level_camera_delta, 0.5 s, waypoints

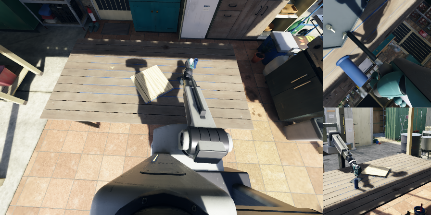R 296 758 733, 79 5 61, -60 18 78, 0, tips 35 65 102, 18 32 74, 5 29 74, -8 26 68, -19 27 69. Base. Camera 884, 0 93 36, 100 0 0

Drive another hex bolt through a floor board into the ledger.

R503501496500500501500t499502499i501500500m500500500r499503486l501500479 B500500500
